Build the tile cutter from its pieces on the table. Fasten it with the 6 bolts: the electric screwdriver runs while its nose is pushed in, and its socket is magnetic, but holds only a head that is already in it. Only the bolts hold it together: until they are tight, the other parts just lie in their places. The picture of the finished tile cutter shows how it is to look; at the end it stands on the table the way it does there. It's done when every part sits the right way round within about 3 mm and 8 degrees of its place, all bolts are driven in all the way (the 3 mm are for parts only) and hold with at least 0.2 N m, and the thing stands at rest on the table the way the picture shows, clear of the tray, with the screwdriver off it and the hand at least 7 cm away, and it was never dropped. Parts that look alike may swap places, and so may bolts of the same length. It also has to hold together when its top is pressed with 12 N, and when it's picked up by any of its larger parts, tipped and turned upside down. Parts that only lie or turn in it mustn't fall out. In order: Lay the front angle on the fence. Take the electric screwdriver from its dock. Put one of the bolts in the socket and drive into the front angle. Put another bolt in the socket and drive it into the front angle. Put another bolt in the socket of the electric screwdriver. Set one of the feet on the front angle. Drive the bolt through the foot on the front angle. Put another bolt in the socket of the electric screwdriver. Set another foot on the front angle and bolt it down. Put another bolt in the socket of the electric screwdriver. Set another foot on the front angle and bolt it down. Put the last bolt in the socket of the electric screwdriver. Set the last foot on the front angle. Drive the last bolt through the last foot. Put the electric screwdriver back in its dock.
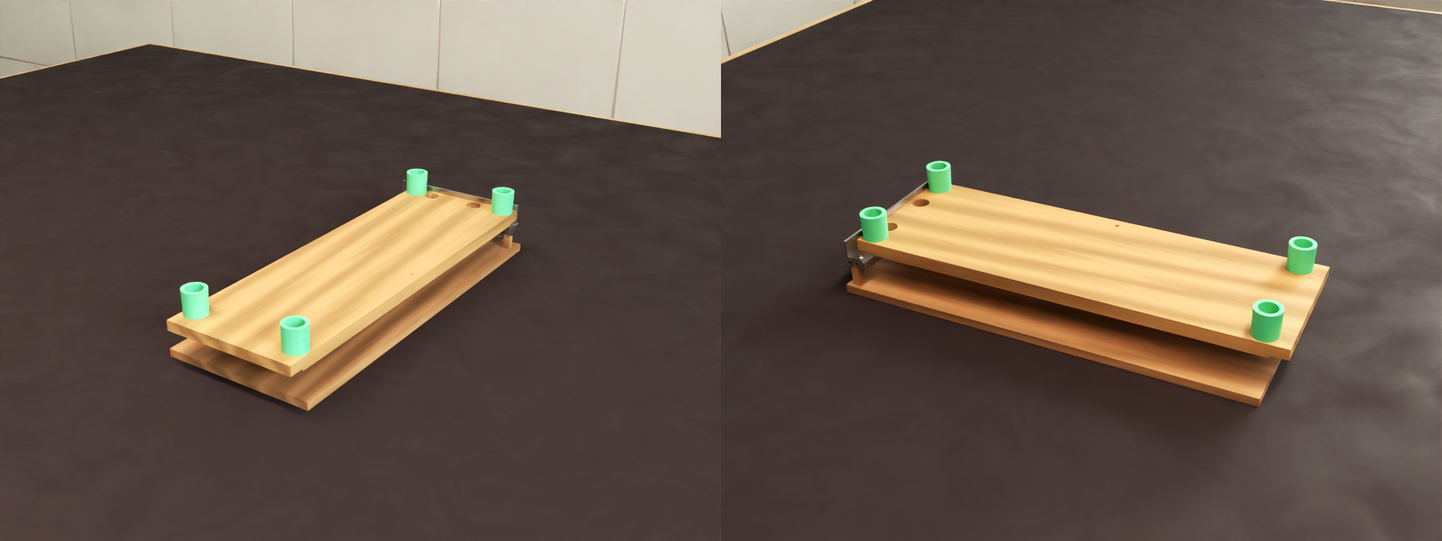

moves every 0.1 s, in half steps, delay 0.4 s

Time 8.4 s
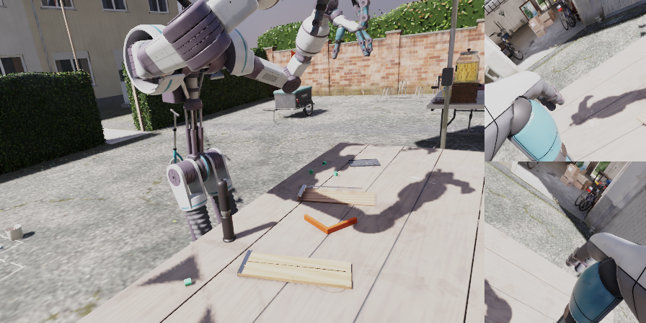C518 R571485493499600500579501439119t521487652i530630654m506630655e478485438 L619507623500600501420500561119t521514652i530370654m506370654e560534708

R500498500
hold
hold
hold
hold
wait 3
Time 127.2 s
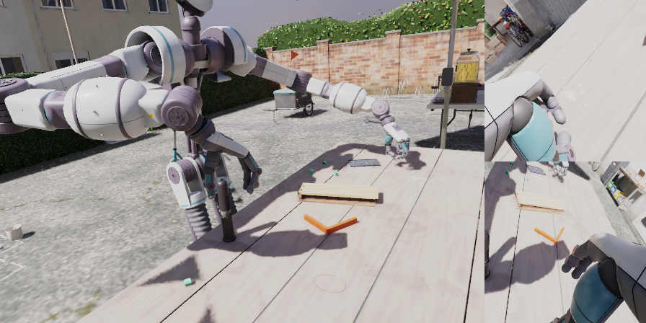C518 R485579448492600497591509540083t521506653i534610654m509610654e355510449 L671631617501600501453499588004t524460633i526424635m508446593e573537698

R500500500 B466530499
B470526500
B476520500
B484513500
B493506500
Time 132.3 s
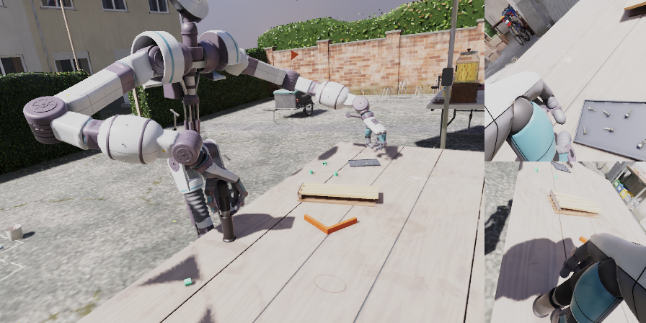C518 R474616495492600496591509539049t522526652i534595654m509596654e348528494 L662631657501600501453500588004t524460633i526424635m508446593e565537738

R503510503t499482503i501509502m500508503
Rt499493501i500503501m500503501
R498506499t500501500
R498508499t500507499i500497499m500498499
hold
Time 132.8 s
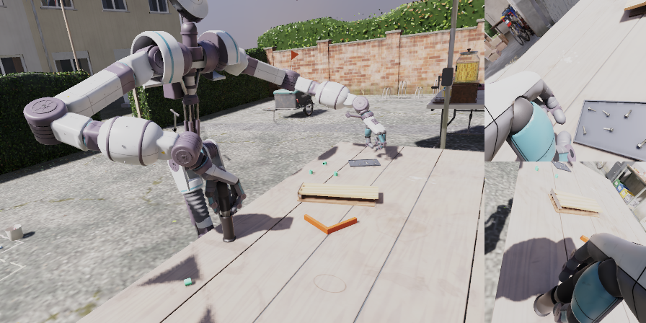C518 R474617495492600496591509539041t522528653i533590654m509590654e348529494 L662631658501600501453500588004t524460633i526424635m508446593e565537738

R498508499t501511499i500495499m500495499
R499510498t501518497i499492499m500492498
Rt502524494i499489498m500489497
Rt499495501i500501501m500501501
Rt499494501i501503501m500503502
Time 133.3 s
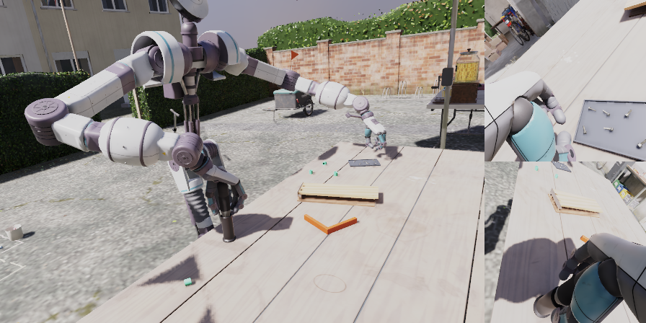C518 R474617495492600496592509539045t521525653i533591654m509591654e348530495 L662631658501600501453500588004t524460633i526424635m508446593e565537738

Rt499500500i501501500m500501501
Rt501512498i500495499m500495499
Rt502521495i499491498m500491497
Rt503528491i498488497m499488496
Rt503527491
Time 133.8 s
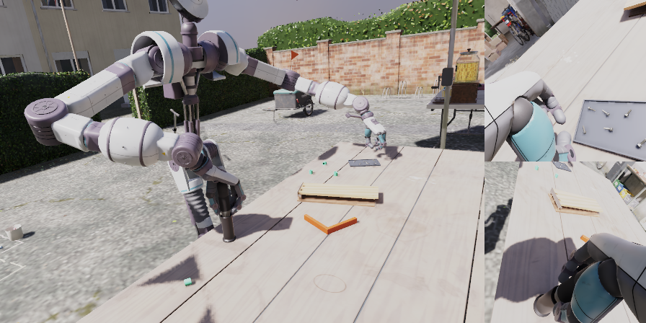C518 R474617495492600496591509539035t522530653i533586654m509587654e348530495 L662631658501600501453500588004t524460633i526424635m508446593e565537738

Rt503528491i499488497m499488496
hold
hold
hold
hold
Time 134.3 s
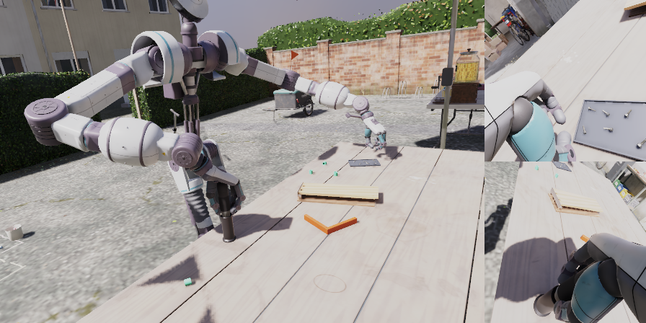C518 R474618495492600496591509539026t522535652i533581653m508582653e348530495 L662631658501600501453500588004t524460633i526424635m508446593e565537738

hold
hold
hold
hold
hold
hold
hold
hold
hold
hold
hold
hold
hold
hold
Rt502528490
hold
hold
Rt502528491
hold
hold
hold
hold
hold
hold
Rm500490497
Ri498489497
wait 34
R500504500
R500488500
R502472501m500489496
R504454501
R501440502
R499426502
R498418499
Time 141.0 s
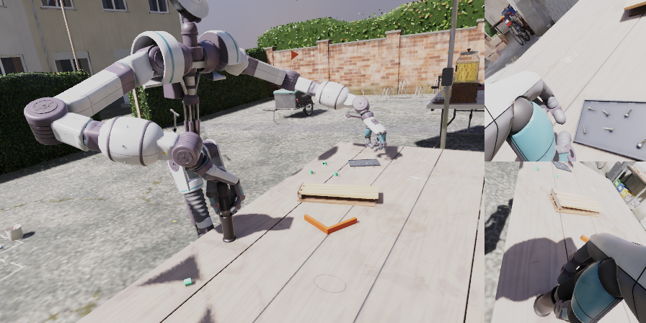C518 R474616495492600496591509539025t521535652i533581654m508582654e348529494 L662631657501600501453500588004t524460633i526424635m508446593e565537738

R499416498
R501426498
R500446500
R507468506
R520486518504504501500 L496504499500502500500
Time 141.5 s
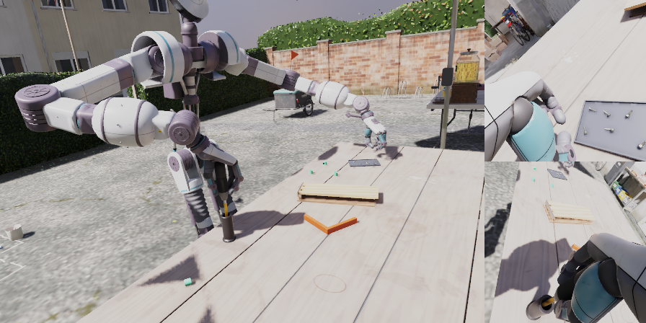C518 R474598495492600496591509539025t522535652i533581654m509582654e346518492 L662631657501600500453500588004t524460633i526424635m508446593e565537738

R537496533506508500500 L494506498500504500500
R552496545506512500500 L494506498499506502500
R566492555506516500500 L497504497498506501500
R578494563509518498500 L497504497
R581494568509520498500 L496506499500504500500
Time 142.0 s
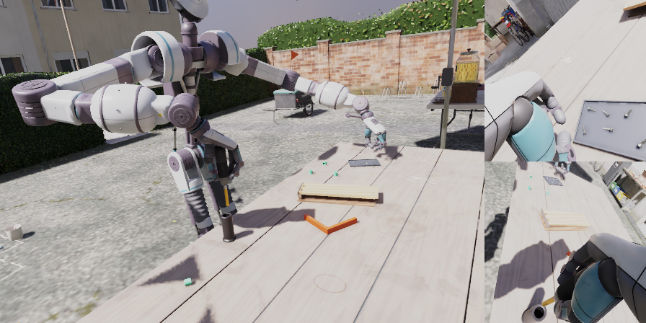C518 R477588497491600498592509538025t522535652i533581654m509582654e346514491 L662631657501600501454500589004t524460633i526424635m508446593e565537738

R581490568509520498500 L494506498499506502500
R579488569509518498500 L493506496498508501500
R577492569509518496500 L491508495498508501500
R575492568507518496500 L491508495498510501500t500499500i500501500
R575490568507518496500 L491508495498510501500
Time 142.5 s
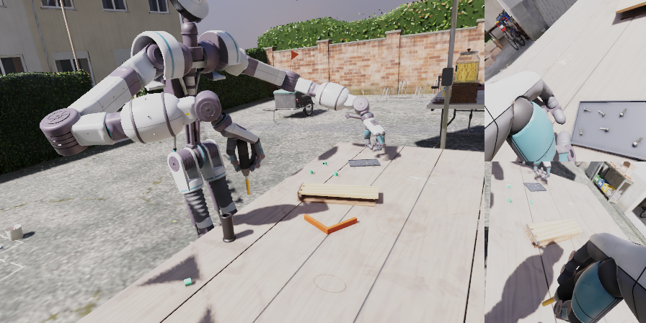C518 R496587513492599507597506523025t522535652i533581654m509582654e360538491 L661632656501600500459501591004t524460633i526424635m508446593e565538738

R577488569509520496500 L491508495500510500500
R576490571509520496500 L491508495499510502500
R578492571507518496500 L491508495498508501500
R581494570507518496500 L491508495498508501500
R579496567507518496500 L490508497499510502500
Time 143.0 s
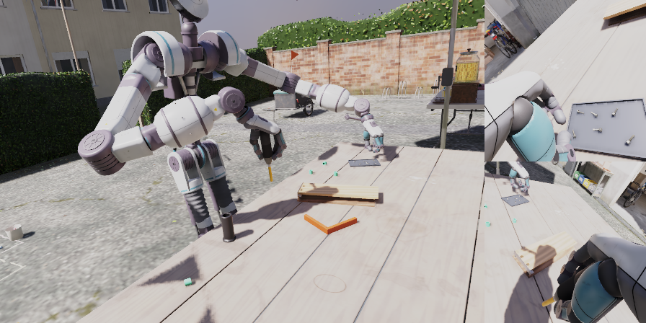C518 R517584531497599516600503506025t521535652i533581654m509582654e383558494 L658634655499600498466502594003t524459633i526424635m508446593e564541736

R578496565508520494500 L491506495499510502500
R575496566508520494500 L491508495498508501500
R575496566506518493500 L491508495498508501500
R575494566506518493500 L492508498498508499500
R575492568506520493500 L493506496500508500500
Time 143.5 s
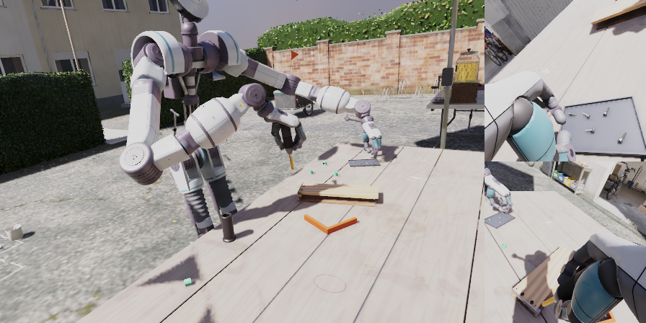C518 R539583550503597524599500488025t522535652i533581654m509582654e408574503 L656636654498600497475503597003t524459633i526425635m508446593e564543734

R575492568506520493500 L492506498499506502500
R575494568508518494500 L495504496499504502500
R574494564508518494500 L494504498500504500500
R567496560506518493500 L494502498500504500500
R553498550504514495500t502527491e549510547 L494502498
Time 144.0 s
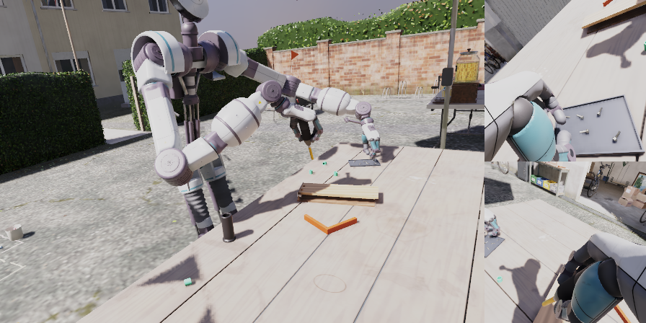C518 R560581568512595530595497470025t521535652i533581654m509582654e431584518 L654638653497600496482504598003t524459633i527425635m508446593e564545732

R538498535501510496500e536492512 L497502497498504501500
R522496518501506496500m500488495e524482488 L497502497
R509496505 L499500498500502500500
hold
R498498499500500500500
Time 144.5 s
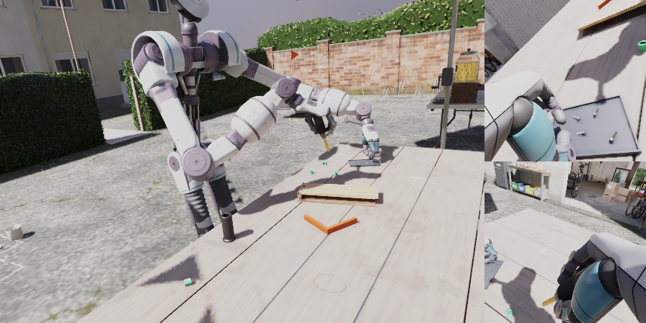C518 R578580584521592533590495456025t521536652i533581654m509582654e450590534 L652639652497600495485504599003t524459633i527425635m508446593e564546732

hold
hold
hold
R500498500
hold
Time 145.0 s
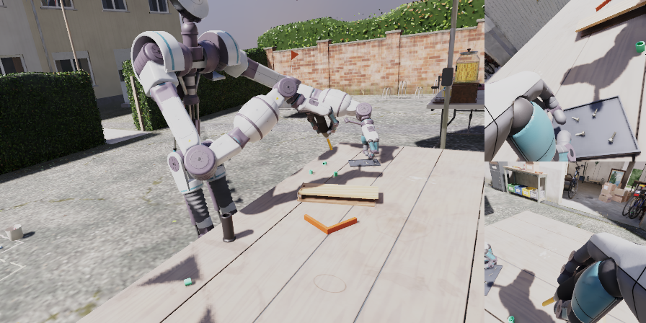C518 R580580585523592533589494454025t521535652i533581654m509582653e453587533 L652639652496600495487505599003t524459633i527425635m508446593e564546731

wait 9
L498500499
L492510500
L485522500
L483530502
L487528501
L494516500
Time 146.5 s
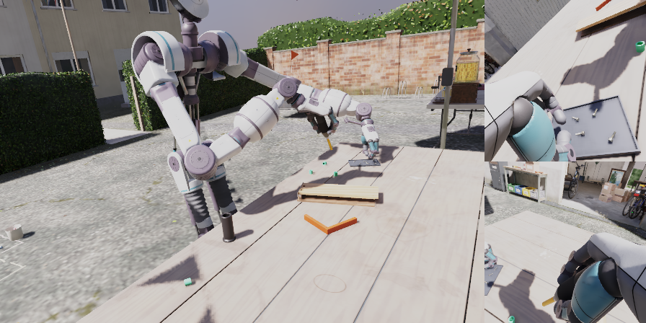C518 R580580585523592533589494455025t521535652i533581654m509582653e453587533 L652639652496600495487505599003t524459633i527425635m508446593e564546731

hold
hold
hold
hold
hold
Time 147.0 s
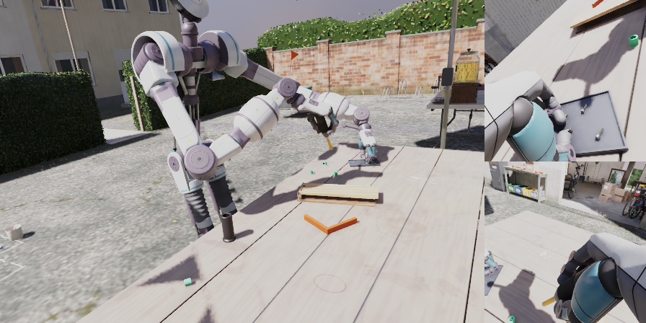C518 R580580585523592533589494455025t521535652i533581654m509582653e453588533 L649645652496600495487505599003t524459633i527425635m508446593e563549731

Rt503527491 L500502500
hold
L500504500
Lt500498500i500502500
L500502500t500499500i500501500
L500502500t500497499i500503499m500500498
Rt502527491 Lt501495498i501505498m500501496
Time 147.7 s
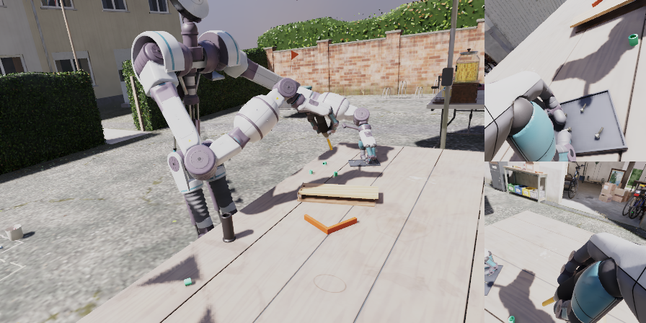C518 R580580585523592533589494455025t522535652i533581654m509582653e453587533 L649646652496600495487505599003t524459633i527425635m508446593e563549731

L498504499
Lm500500496
Lt500499500i500501500m500500496
Lt500498500i500502500m500500496
L500502500t500498500m500500496
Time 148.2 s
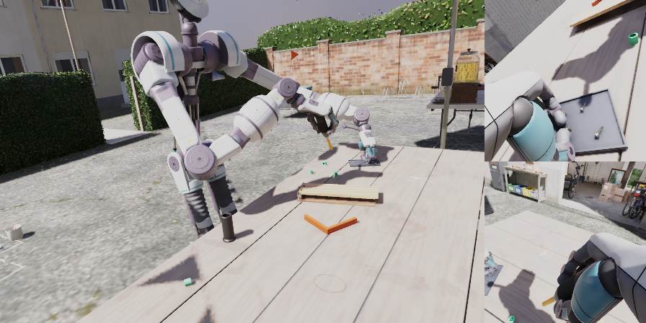C518 R580580585523592533589494455025t522535652i533581654m509582653e453587533 L649646652496600495487505599000t525455632i527429634m508446590e563550730

Lt500497499i500502499m500500496
Lt499502502i499498502m500499506
hold
Lt499501502i500499502m500499509
Lt499497501i500504501
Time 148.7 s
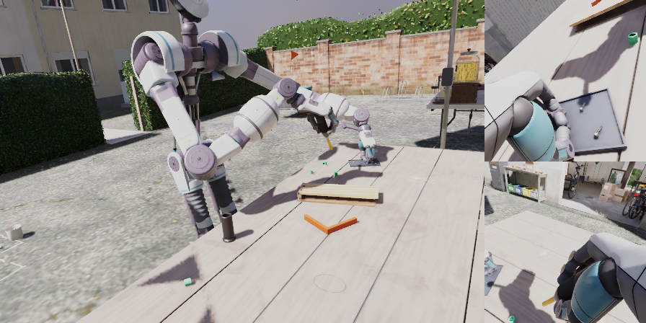C518 R580580585523592533589494455025t522535652i533581654m509582653e453587533 L649647652496600495487505599000t525452632i528432633m509446584e563550730

hold
Lt500499500i500501500
Lt500498499i500502499m500500499
Lt501497498i501503498m500500496
L500502500t501496498i501504498
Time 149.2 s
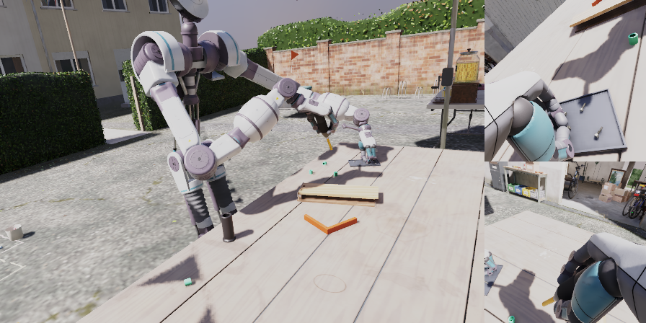C518 R580580585523592533589494455025t522535652i533581654m509582653e453587533 L649646652496600495487505599000t524451633i527433635m509446592e563550730

Lt501497499i501503499m500500496
Li500502499m500500496
Lm500500496
Lm500500496
Le450592470
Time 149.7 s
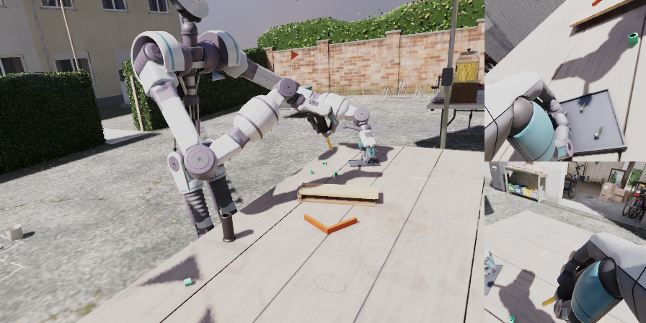C518 R580580585523592533589494455025t522535652i533581654m509582653e453588533 L649646652496600495487505599000t524450632i528434635m509446589e563550730

hold
hold
Lt500498499
hold
hold
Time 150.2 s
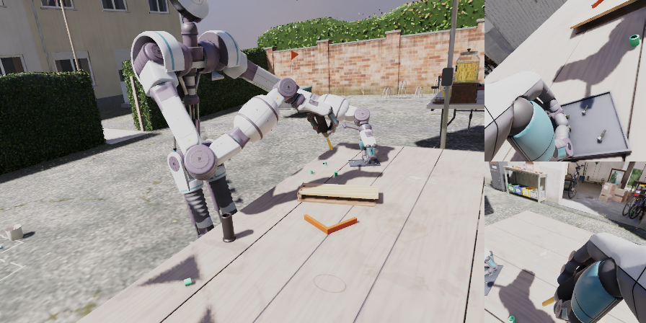C518 R580580585523592533589494455025t522535652i533581654m509582653e453587533 L649645650496600494488506599000t524450632i528434635m509445584e561553729

hold
L500494500
L496478499
L489460493499498504500
L477454479494490513500
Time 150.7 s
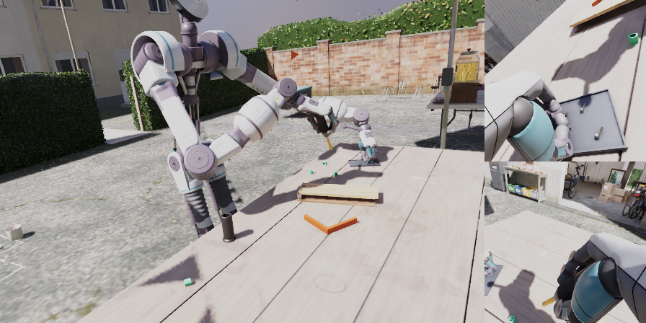C518 R580580585523592533589494455025t522535652i533581654m509582653e452587533 L649646652496600495487505599000t524449632i528434635m509445584e556561727

L466460466492484523500
L458470457491480526500
L455478452490478528500
L455484452490476530500
L455482451490476530500e492504508
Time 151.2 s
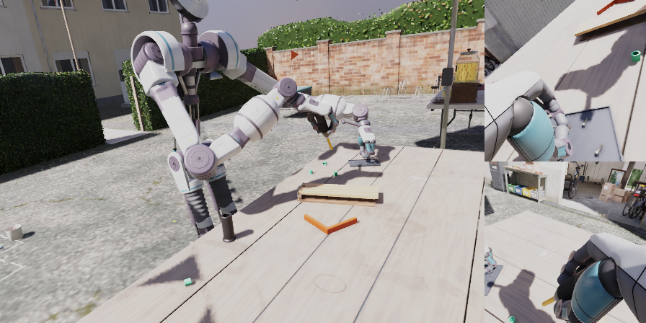C518 R580580585523592533589494455025t522535652i533581654m509582653e453587533 L644637648488599491480506598000t524449632i528434635m509445584e556559731

L451482451488478530500
L451482453486478527500
L451484453486478527500
L448486455484478527500
L444488454484476527500
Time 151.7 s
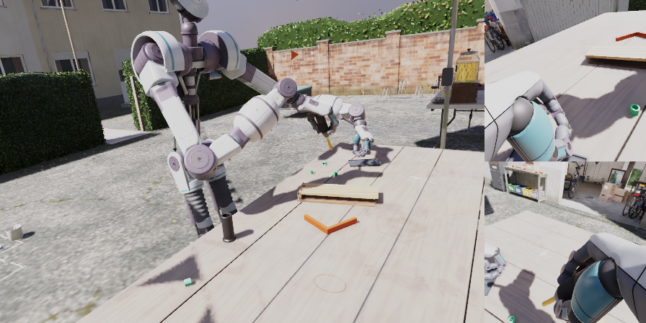C518 R580580585523592533589494455025t522535652i533581654m509582653e453587533 L632632635467592480460506591000t524449632i528434635m509445584e554560733

L445486452482476526500
L449486453481478526500e469520514
L448488455479478523500
L448488455479476523500
L447484452477476523500
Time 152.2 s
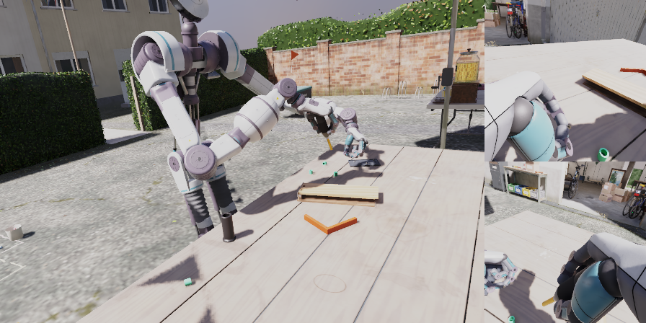C518 R580580585523592533589494455025t522535652i533581654m509582653e453587533 L618627622452578460440504580000t524449632i528434635m509445584e547563737

L446488454477476523500
R500500500 L448490457478478521500
R503504503499500502500 L451490460480480519500
R506506508 L458488466483482516500e462522502
R506508508498500501500 L469490475487486511500
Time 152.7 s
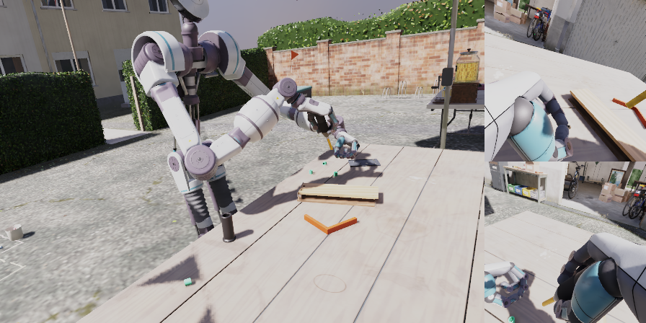C518 R580580585523592533589494455025t522535652i533581654m509582653e453588533 L604622608448557436424503565000t524449632i528434635m509445584e538570740

R505506505498500501500 L481494485492492508500
L489500493
hold
R501496498
hold
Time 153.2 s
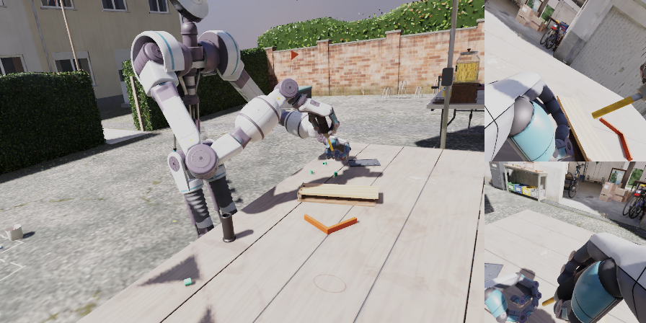C518 R582582586522592532589495455025t522535652i533581654m509582653e454587534 L593619599453539421414499551000t524450632i528434635m509445584e527576741

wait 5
L500500500
Lt501498499
hold
hold
hold
hold
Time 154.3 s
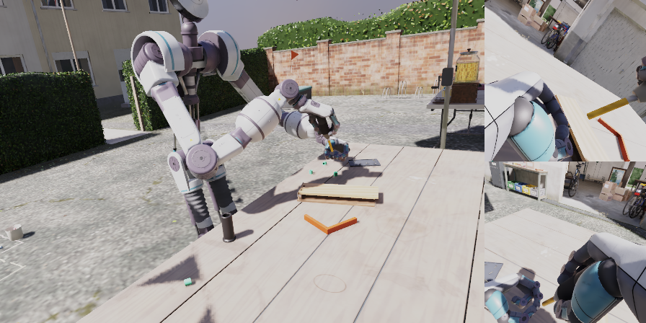C518 R582582586521592532589495455025t522535652i533581654m509582653e454587534 L593619598452538421414499551000t524450632i528434635m509445584e526577741

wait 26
Rm499487494
hold
hold
hold
hold
hold
hold
hold
hold
Ri498488496
Rt502526491
hold
Rm500488495
hold
hold
hold
hold
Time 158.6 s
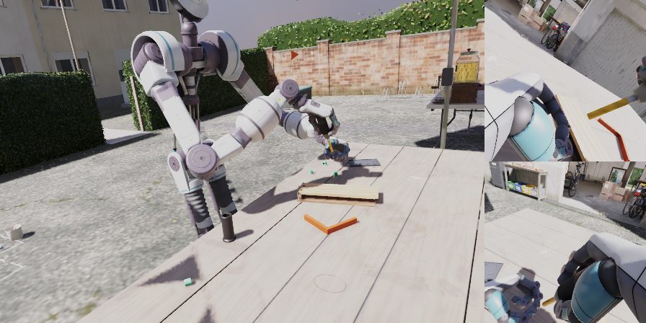C518 R582582586521592532589495455025t522535652i533581653m508582653e454587534 L593619598452538421414499551000t524450632i528434635m509445584e526577741

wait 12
Rt501526492
hold
hold
hold
hold
hold
Li500502500
hold
Lt500497498
hold
hold
hold
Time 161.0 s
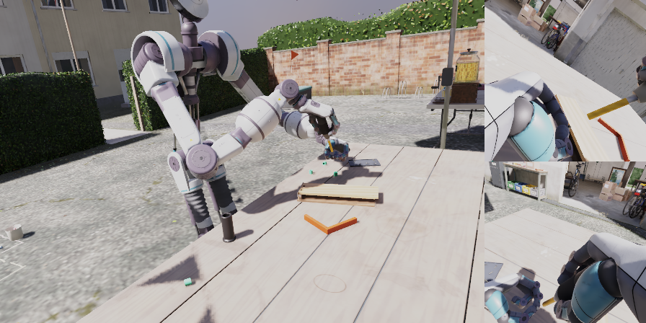C518 R582582586521592532589495455025t521535653i533581653m508582653e454587534 L593619598452538421414499551000t524450633i528434635m509445584e526577741

R501504504 Lt501497498
R501512511498500499500
R502518517496502499500
R502520517494502498500
R502520515
R504516509
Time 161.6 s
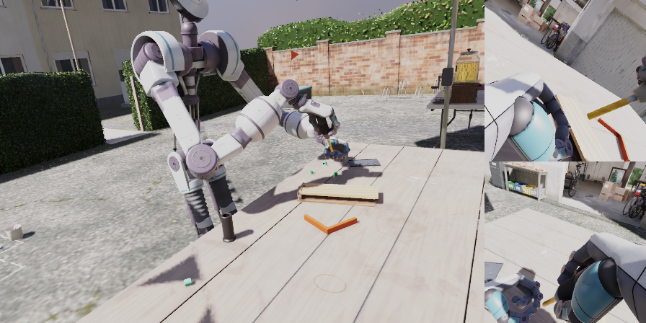C518 R582583587521592532589495455025t521535653i533581653m508582653e454587534 L593619598452538421414499551000t524450633i528434635m509446584e526577741

L500498500
R500500500
R500498500
hold
hold
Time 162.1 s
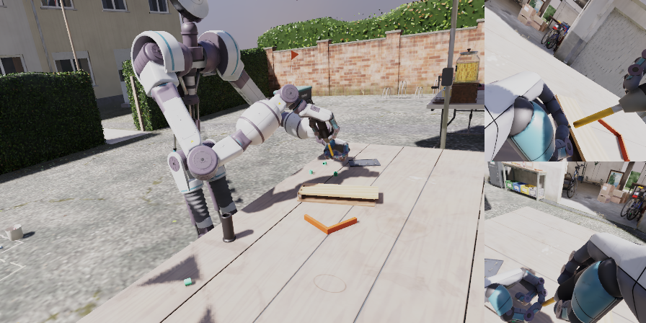C518 R583588590522593529589493454025t521535653i533581653m508582653e453590538 L593619598452538421414499551000t524450633i528434635m509446584e526577741

hold
R500498500
R500500500
R502504501t502527491
R502506501
R501504502
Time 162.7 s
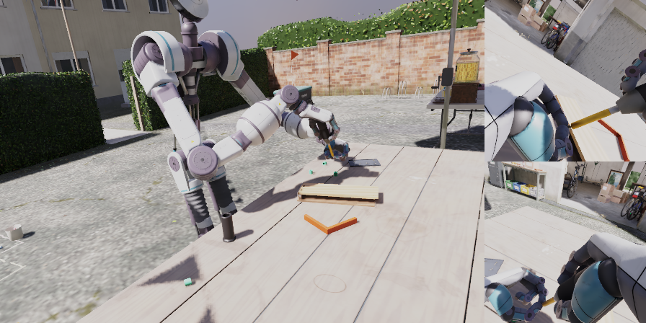C518 R583589591522593529589493454025t521535653i533581653m508582653e453590538 L593619598452538421414499551000t524450633i528434635m509446584e526577741

R501504502
R503506503
R501508502
R501508504
R501508504
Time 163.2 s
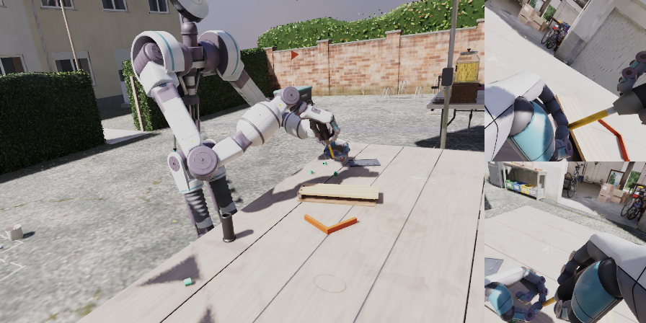C518 R583590591522593529589493454025t521535653i533580653m508582653e453590538 L593619598452538421414499551000t524450633i528434635m509446584e526577741

R501508502
R501508502
R501506502 Lt503498499i501503498
Lt503497499i501504498m500500499
Lt503496499i501505497m500499498
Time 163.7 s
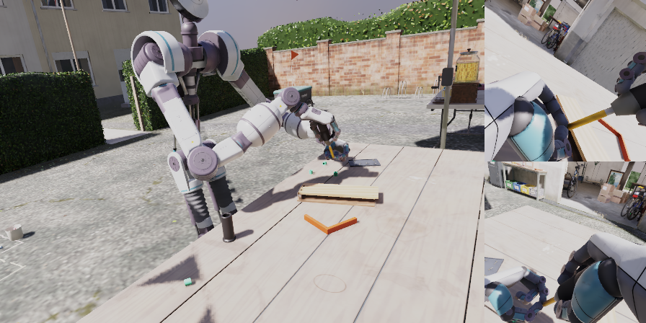C518 R584591591522593529589493454025t521535653i533580653m508582653e453590539 L593619598452538421414498551000t522450633i528434636m509446584e526577741

R499506502 Lm500499497
Lm500499497
R498506499 Lt503496499i501505498
R500504500 Lm500500498
hold
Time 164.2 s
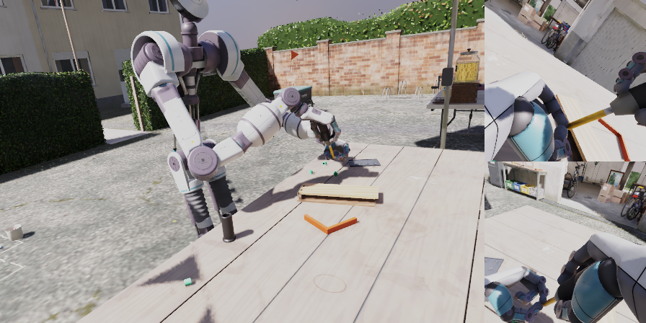C518 R584591591522593529589493454025t521535653i533580653m508582653e453590539 L593619598452538421414498551000t522449632i528434635m509445582e526577741

R498498501e502498494 Li501505497
R494492498t503527491 Li501506497
R496494499
Lt503498499i501504498m500500501
Lm500500503
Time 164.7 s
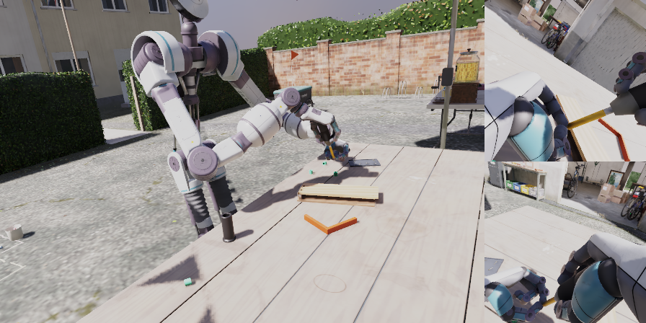C518 R584591591523593529589493454025t521535653i533580653m508582653e453590539 L593619598452538421414498551000t522448633i528434636m509444579e526577741

hold
Lm500501503
hold
hold
hold
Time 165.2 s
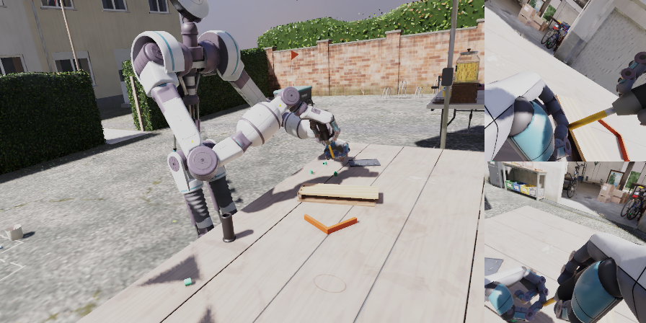C518 R583590591522593529589493454025t521535653i533580653m508582653e453590538 L593619598452538421414499551000t522448633i528435636m509445581e526577741

L500500500i500503498
L500502500t502498499
L500504500i500502498m500500501
L502504501
L504506501m500500502
L503510503t501499500i500502499
L503516505
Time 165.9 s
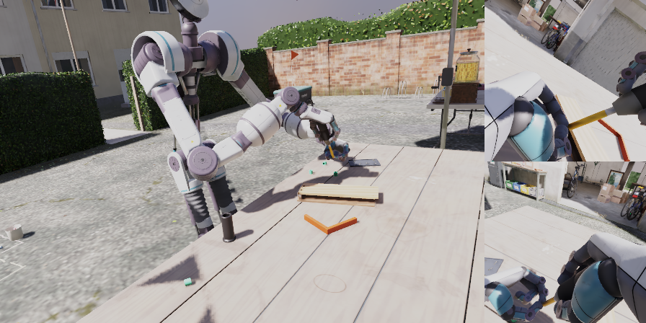C518 R583590591522593529589493454025t521535653i533580653m508582653e453590538 L593619598452538421414499551000t523448633i528435636m509446583e526578741

L505516504m500500501
L505514504
L503512503m500500501
L501508502
hold
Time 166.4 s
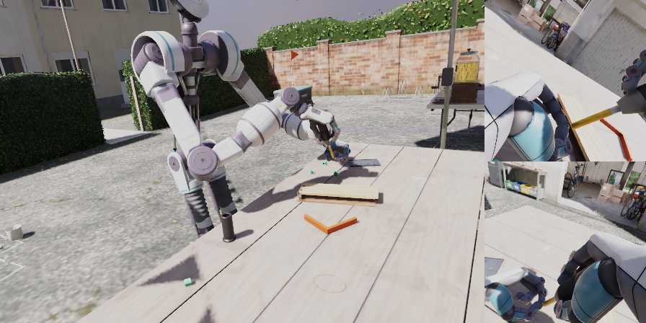C518 R583591591522593529589493454025t521535653i533580653m508582653e453590538 L594622599452538421414499551000t524448633i528435636m509446585e524580739

hold
hold
Lm500500501
hold
hold
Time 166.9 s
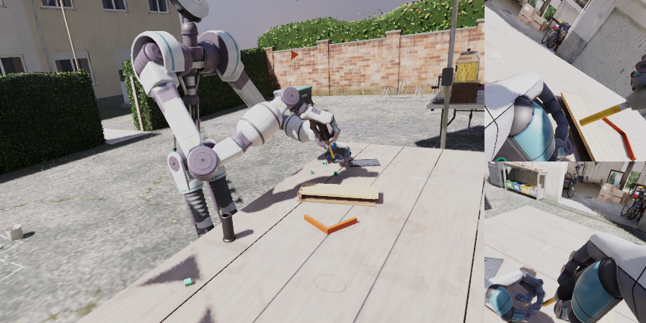C518 R584591591522593529589493454025t521535653i533580653m508582653e453590538 L594624599452538421414499551000t524448633i528435636m509446585e524581738

Ri498489497
Lt500498499i500503498
Lt500497499i501504498m500500499
Lm500500498
hold
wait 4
